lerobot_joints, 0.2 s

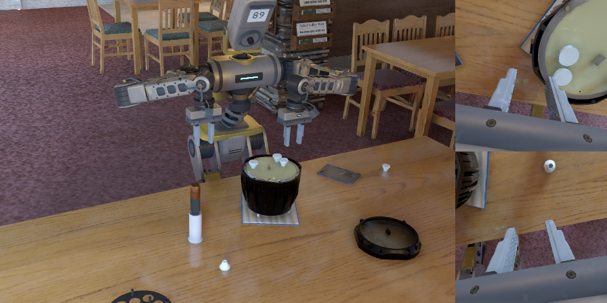R joints 93 69 -74 120 100 -105 50, 361 -284 244, 0 0 -100, 5 -100 0, 39. L joints 93 16 -80 89 92 -101 75, 440 18 226, 0 0 -100, 2 -100 0, 40. Torso joints 366. Base. Camera 1873 -874 991, -82 37 -44, 40 92 2
{"right_j1.pos": 93.1, "right_j2.pos": 68.6, "right_j3.pos": -74.2, "right_j4.pos": 119.7, "right_j5.pos": 100.3, "right_j6.pos": -105.4, "right_j7.pos": 49.9, "right_grip.pos": 35, "left_j1.pos": 92.8, "left_j2.pos": 15.7, "left_j3.pos": -79.5, "left_j4.pos": 89.2, "left_j5.pos": 92.3, "left_j6.pos": -101.0, "left_j7.pos": 75.3, "left_grip.pos": 36, "t1.pos": 365.8, "forward.pos": 0.0, "left.pos": 0.0, "turn_left.pos": 0.0}

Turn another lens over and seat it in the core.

{"right_j1.pos": 92.9, "right_j2.pos": 71.9, "right_j3.pos": -73.7, "right_j4.pos": 121.5, "right_j5.pos": 100.8, "right_j6.pos": -105.7, "right_j7.pos": 50.7, "right_grip.pos": 35, "left_j1.pos": 92.8, "left_j2.pos": 12.9, "left_j3.pos": -79.6, "left_j4.pos": 86.9, "left_j5.pos": 92.0, "left_j6.pos": -100.8, "left_j7.pos": 73.6, "left_grip.pos": 36, "t1.pos": 365.8, "forward.pos": 0.0, "left.pos": -0.1, "turn_left.pos": -4.4}
